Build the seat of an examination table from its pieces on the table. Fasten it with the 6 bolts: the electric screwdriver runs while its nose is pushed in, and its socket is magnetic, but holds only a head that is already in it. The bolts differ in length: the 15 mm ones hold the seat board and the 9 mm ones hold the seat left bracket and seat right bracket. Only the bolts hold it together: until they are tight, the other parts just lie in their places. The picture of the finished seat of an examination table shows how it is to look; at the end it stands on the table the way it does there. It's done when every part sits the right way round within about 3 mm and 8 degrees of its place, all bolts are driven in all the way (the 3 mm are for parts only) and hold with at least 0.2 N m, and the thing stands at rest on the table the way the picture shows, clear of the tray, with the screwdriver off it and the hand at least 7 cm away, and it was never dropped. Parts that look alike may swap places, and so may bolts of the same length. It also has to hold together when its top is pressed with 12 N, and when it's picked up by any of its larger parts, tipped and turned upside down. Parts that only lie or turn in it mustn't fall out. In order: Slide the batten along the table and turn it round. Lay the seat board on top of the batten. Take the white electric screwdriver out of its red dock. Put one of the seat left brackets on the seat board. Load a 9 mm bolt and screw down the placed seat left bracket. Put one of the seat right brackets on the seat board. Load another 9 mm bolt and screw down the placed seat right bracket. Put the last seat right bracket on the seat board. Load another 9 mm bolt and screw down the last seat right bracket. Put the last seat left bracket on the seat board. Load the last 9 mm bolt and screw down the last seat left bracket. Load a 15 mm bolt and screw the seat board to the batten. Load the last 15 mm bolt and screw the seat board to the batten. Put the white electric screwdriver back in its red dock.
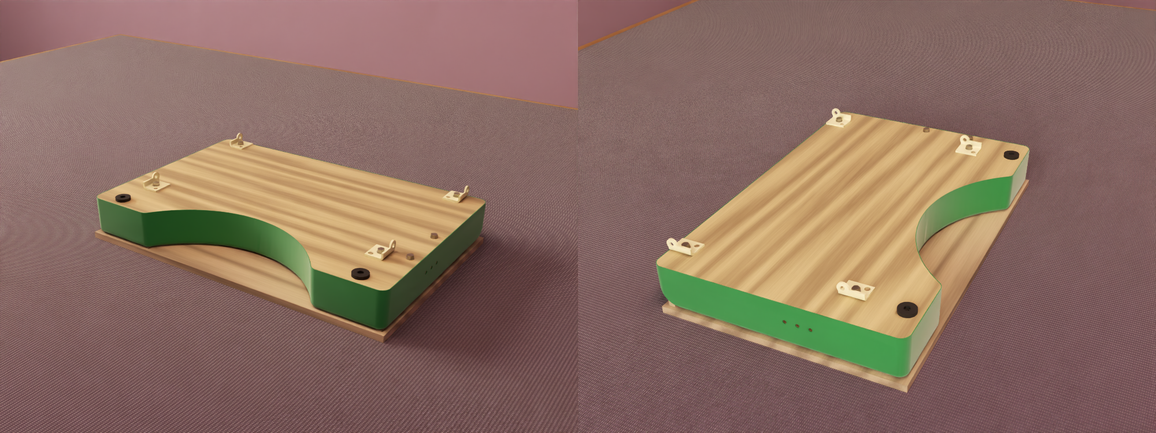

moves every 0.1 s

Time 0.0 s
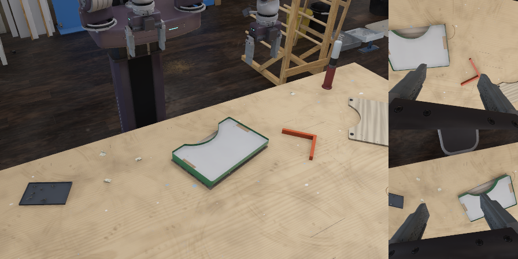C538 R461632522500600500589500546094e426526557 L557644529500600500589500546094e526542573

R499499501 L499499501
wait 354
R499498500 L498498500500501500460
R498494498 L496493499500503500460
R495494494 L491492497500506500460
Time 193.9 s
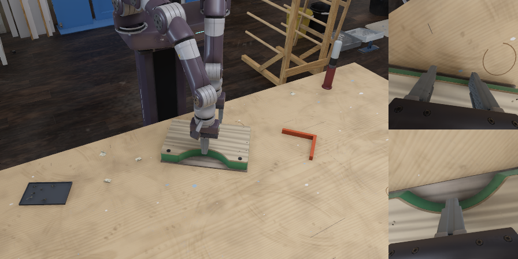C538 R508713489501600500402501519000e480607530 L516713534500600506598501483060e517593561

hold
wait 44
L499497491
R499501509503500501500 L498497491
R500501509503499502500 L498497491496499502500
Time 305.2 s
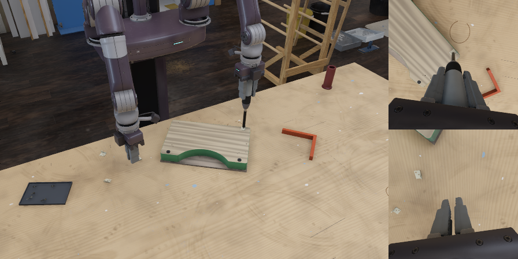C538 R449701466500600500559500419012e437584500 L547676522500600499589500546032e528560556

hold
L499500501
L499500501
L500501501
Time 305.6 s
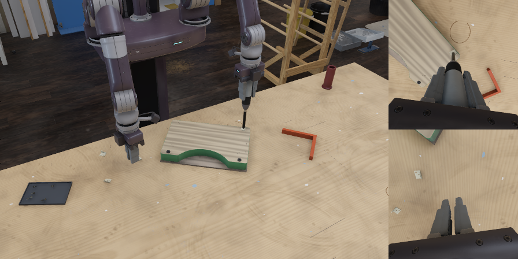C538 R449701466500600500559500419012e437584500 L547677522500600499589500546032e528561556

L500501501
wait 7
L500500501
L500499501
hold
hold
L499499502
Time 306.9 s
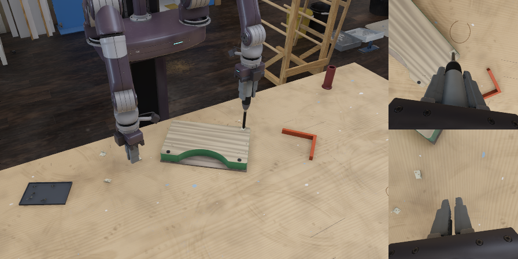C538 R449701466500600500559500419012e437584500 L547677522500600499589500546032e528561556

L498500504
L498500504
hold
hold
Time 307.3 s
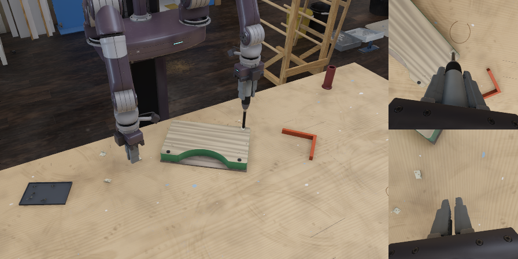C538 R449701466500600500559500419012e437584500 L546677522501600499589500546032e528561556

L500499500
L500501500
L500503500
L500504501
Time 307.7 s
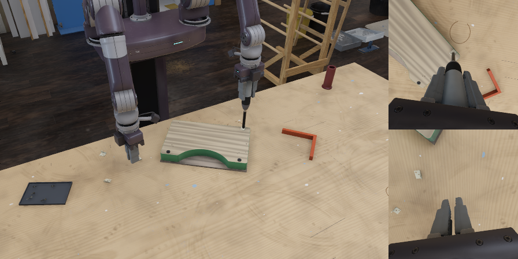C538 R449701466500600500559500419012e437584500 L546677522500600499589500546032e528561555

L500504501
hold
hold
hold
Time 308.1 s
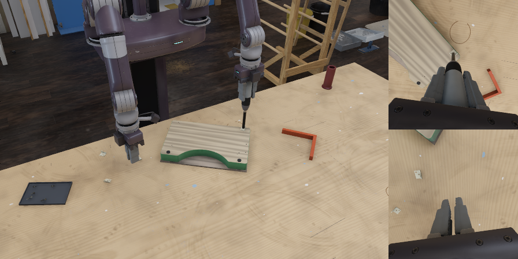C538 R449701466500600500559500419012e437584500 L546678522500600499589500546032e528562555

hold
L500502501
hold
L500502501
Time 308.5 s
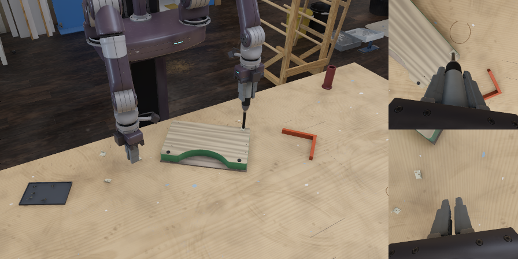C538 R449701466500600500559500419012e437584500 L546678522500600499589500546032e528562555

hold
L501502501
hold
L500502501
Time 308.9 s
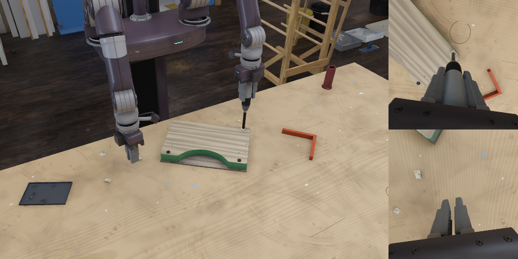C538 R449701466500600500559500419012e437584500 L547678522500600499589501546032e529562555

hold
hold
L500502501
hold
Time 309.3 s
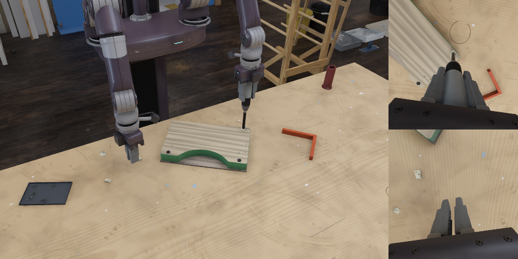C538 R449701466500600500559500419012e437584500 L546679522500600499589500546032e529562555

hold
L500502501
hold
hold
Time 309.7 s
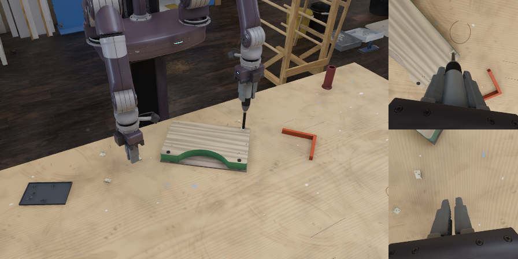C538 R449701466500600500559500419012e437584500 L546679522500600499589500546032e529562555

hold
L500502501
hold
hold
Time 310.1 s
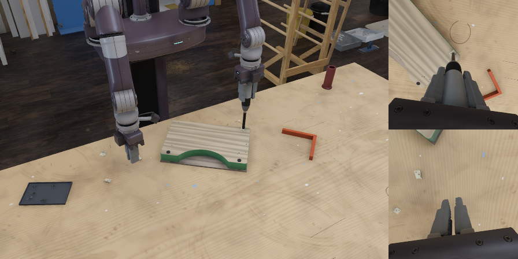C538 R449701466500600500559500419012e437584500 L546679522500600499589500546032e529562555

L500502501
hold
hold
L499503501
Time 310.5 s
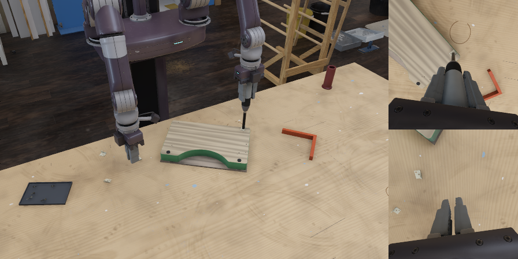C538 R449701466500600500559500419012e437584500 L546679522500600499589500546032e529562555

hold
hold
hold
hold
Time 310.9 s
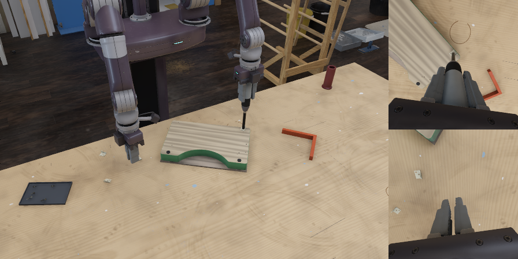C538 R449701466500600500559500419012e437584500 L546679522500600499589500546032e528562555

hold
hold
hold
hold
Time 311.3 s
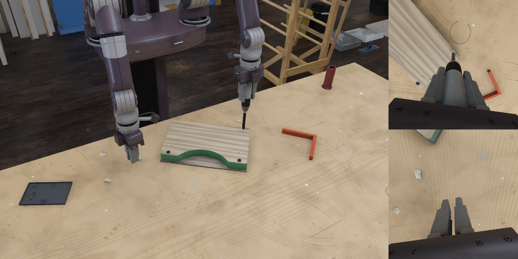C538 R449701466500600500559500419012e437584500 L546679522500600500589500547032e528562555

hold
L500498502
L500494502
L500495502
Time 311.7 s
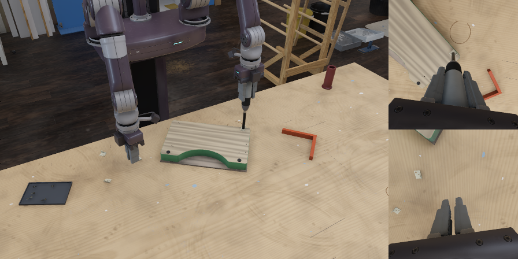C538 R449701466500600500559500419012e437584500 L546678522500600499589500546032e528562555

L500496501
hold
hold
hold
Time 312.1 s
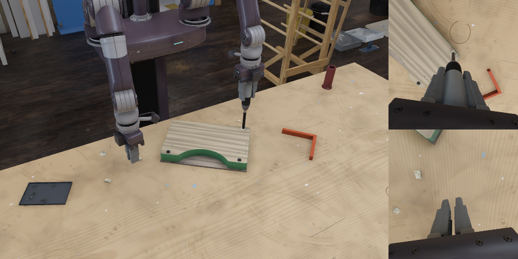C538 R449701466500600500559500419012e437584500 L546678522500600499589500546032e528561556

hold
hold
hold
hold
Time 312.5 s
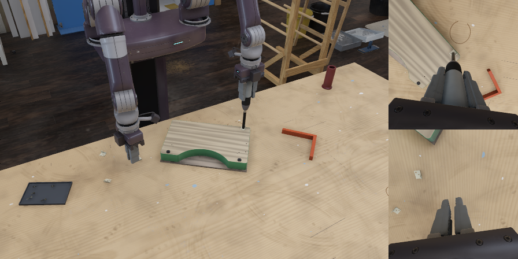C538 R449701466500600500559500419012e437584500 L546678522500600499589501546032e528561556

hold
hold
hold
hold
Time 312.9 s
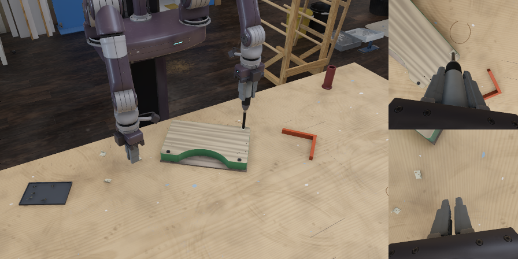C538 R449701466500600500559500419012e437584500 L546678522500600499589500546032e528561556

hold
hold
hold
hold
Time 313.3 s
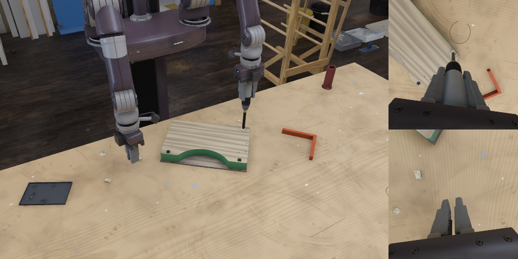C538 R449701466500600500559500419012e437584500 L546678522500600499589500546032e528561556

hold
hold
hold
hold
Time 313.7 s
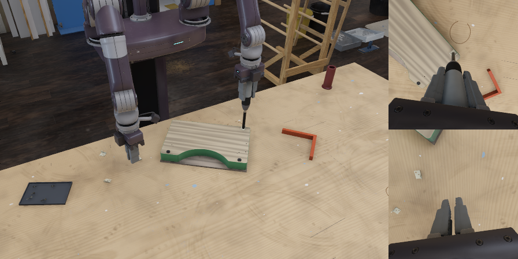C538 R449701466500600500559500419012e437584500 L546678522500600499589500546032e528561556

hold
hold
hold
hold
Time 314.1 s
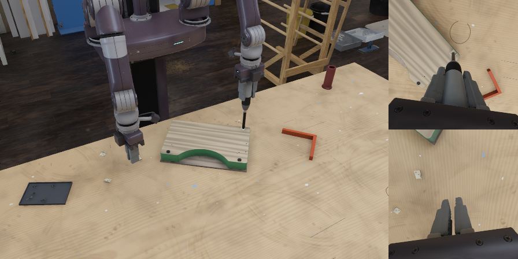C538 R449701466500600500559500419012e437584500 L546678522500600499589500546032e528561556

hold
hold
hold
hold
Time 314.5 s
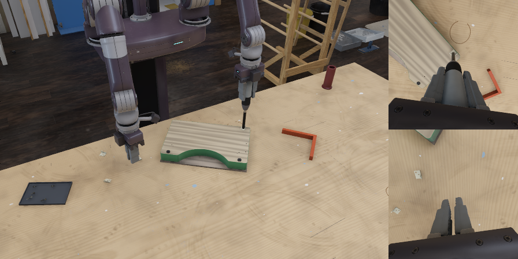C538 R449701466500600500559500419012e437584500 L546678522500600499589500546032e528561556

hold
hold
hold
hold
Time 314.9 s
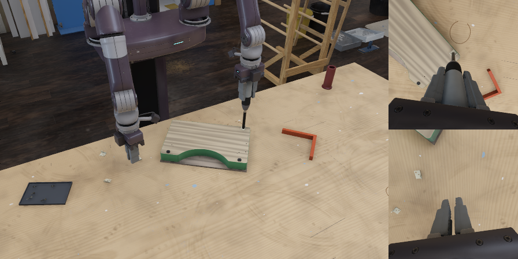C538 R449701466500600500559500419012e437584500 L546678522500600499589500546032e528561556

hold
hold
hold
hold
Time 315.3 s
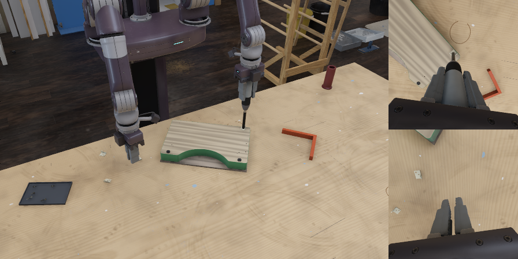C538 R449701466500600500559500419012e437584500 L546678522500600499589500546032e528561556

hold
hold
hold
hold
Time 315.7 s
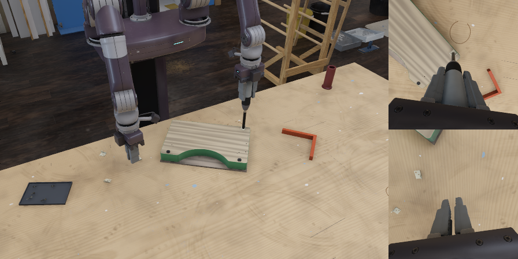C538 R449701466500600500559500419012e437584500 L546678522500600499589500546032e528561556

hold
hold
hold
R500498502500500500512 L500497501
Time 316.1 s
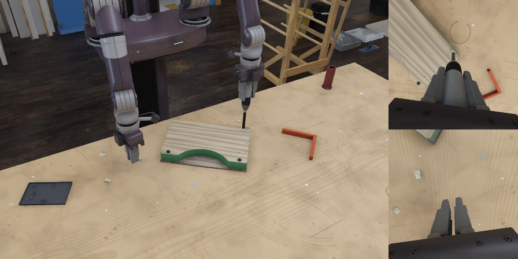C538 R449701466500600500559500419012e437584500 L546678522500600499589500546032e528561556

R501492503 L500489501
R505486504 L501479499
R518492509500501500500 L502474493
R532503515500502500500 L503474486
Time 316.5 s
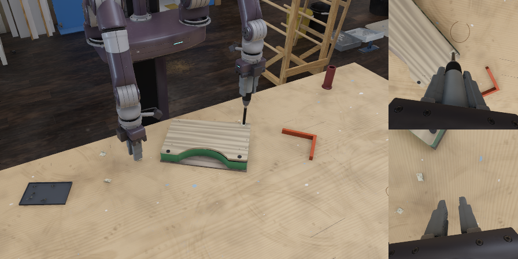C538 R452698468500600500559500419024e439581502 L547671521499600501589501546032e527558558

R538511519500502500500 L503480484499501499500
R540513520500502499500 L500486489
R536511519 L498491494499500501500
R530507516500501499500 L498493496
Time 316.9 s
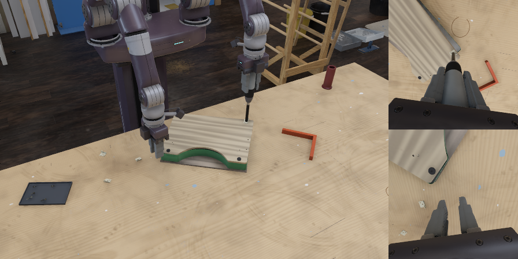C538 R469703475500600500556500417024e451586506 L548665516501600502589499545032e525557557

R522505512
R514503508500501499500 L497497499
R508502505
R505501503
